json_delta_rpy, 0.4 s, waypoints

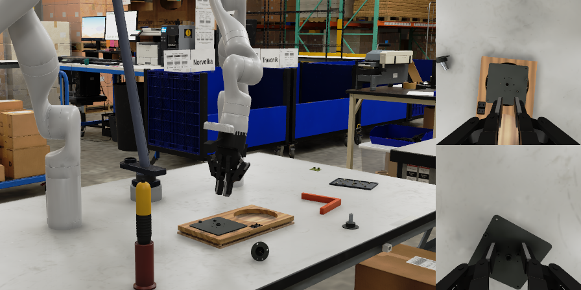R 154 -680 844, 0 12 -99, 100 -3 0, 40. L 405 -60 887, 1 -22 -98, -100 -8 1, 19. Camera 1469 -1156 1275, -69 70 -18, 71 71 1

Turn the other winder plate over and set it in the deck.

{"right": {"position": {"x": 54.6, "y": 142.7, "z": 39.0}, "rotation": {"roll": 23.6, "pitch": -4.5, "yaw": 8.1}, "grip": 0.35}, "left": {"position": {"x": -4.2, "y": 24.5, "z": 33.4}, "rotation": {"roll": -14.0, "pitch": 0.7, "yaw": 1.2}}}
